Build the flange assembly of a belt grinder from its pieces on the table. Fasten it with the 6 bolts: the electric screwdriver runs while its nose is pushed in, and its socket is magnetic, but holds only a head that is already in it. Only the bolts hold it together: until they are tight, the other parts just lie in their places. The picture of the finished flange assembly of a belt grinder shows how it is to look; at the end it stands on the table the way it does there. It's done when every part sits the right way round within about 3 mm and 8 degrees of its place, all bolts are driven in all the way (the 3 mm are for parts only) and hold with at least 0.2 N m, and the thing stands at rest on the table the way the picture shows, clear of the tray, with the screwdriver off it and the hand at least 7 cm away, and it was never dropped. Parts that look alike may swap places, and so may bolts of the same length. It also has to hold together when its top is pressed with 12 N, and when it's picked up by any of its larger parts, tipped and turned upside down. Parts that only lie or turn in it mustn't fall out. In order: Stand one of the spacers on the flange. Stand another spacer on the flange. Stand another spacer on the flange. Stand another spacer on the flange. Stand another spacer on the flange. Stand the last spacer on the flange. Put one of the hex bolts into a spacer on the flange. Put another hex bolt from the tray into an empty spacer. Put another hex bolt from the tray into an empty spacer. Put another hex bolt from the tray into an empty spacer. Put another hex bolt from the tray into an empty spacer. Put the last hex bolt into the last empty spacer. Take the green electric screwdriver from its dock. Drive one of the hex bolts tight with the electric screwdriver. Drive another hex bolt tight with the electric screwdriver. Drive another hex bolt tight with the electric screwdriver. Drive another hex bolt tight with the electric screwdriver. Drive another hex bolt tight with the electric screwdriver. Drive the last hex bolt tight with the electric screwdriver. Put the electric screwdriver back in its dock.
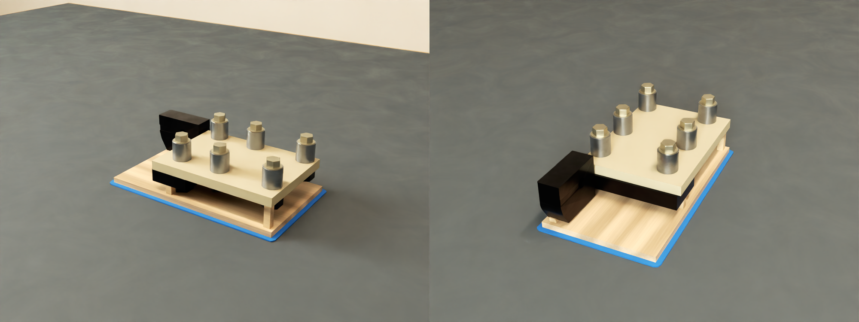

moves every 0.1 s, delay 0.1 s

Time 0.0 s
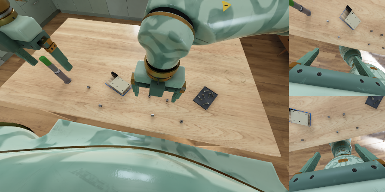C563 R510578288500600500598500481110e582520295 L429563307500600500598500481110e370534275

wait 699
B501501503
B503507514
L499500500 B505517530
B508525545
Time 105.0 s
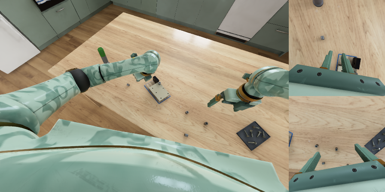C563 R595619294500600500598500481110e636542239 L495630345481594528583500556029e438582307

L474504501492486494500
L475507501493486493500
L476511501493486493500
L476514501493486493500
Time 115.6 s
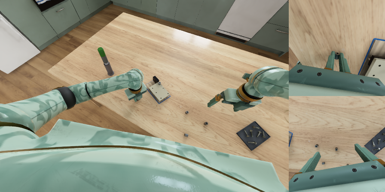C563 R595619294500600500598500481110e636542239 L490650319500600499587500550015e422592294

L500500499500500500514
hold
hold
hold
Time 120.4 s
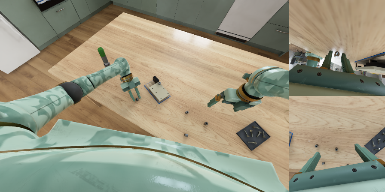C563 R595619294500600500598500481110e636542239 L490649319536570439586500551029e427590298

hold
L500500499
hold
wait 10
L500497500
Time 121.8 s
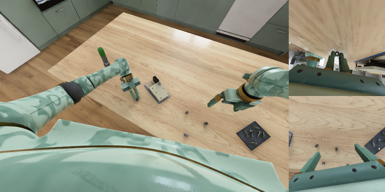C563 R595619294500600500598500481110e636542239 L490649319536570439586500551015e427590298

L500493500
L500488500503501502500
L502483500506503503500
L506482502510504505500
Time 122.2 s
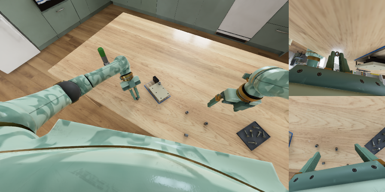C563 R595619294500600500598500481110e636542239 L490645319534573441587500550015e426589298

L510485504513505507500
L514488505514506508500
L516491506515506507500e513497507
L517493506516506507500
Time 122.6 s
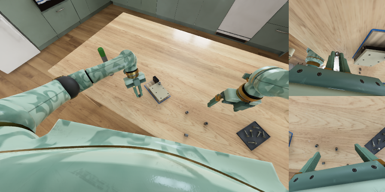C563 R595619294500600500598500481110e636542239 L495639321521586454591501542015e426586301

L517493507516506507500
L517494507516506506500
L517496506517506505500
L516497506517505505500
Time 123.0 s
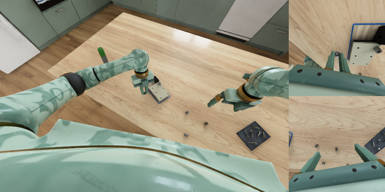C563 R595619294500600500598500481110e636542239 L503637324508597476594500534015e432584304

L516497506517505505500
L517497506517506505500
L517497506517506505500
L517496507517506504500
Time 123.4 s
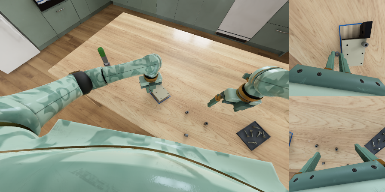C563 R595619294500600500598500481110e636542239 L510636327500600501597500526015e440584305

L517497507517506503500
L516497506517506503500
L516497506518506503500
L517498506518505503500
